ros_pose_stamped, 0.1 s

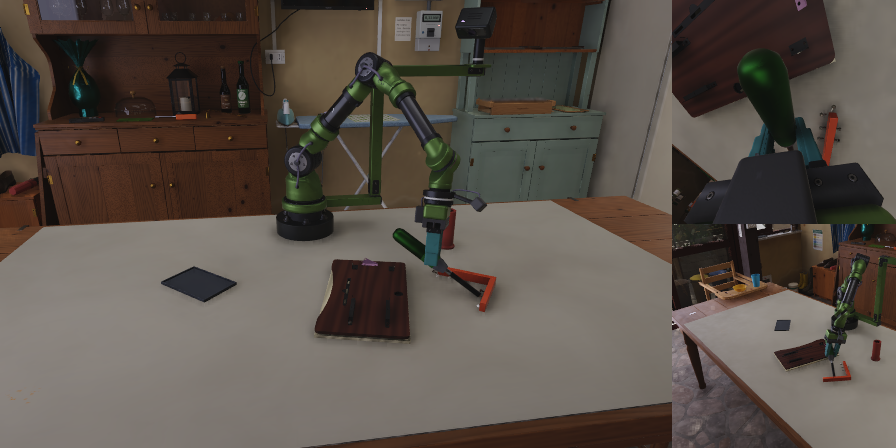R 384 253 69, 21 -11 -97, -86 45 -24, 32. Camera 1257 -93 507, -92 14 -36, 15 99 0
pose: {position: {x: 0.3842, y: 0.2535, z: 0.0694}, orientation: {x: -0.513, y: 0.850, z: -0.103, w: 0.064}}
gripper: {position: 0.0324}

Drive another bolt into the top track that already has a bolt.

pose: {position: {x: 0.3853, y: 0.2543, z: 0.0714}, orientation: {x: -0.513, y: 0.849, z: -0.104, w: 0.063}}
gripper: {position: 0.0225}
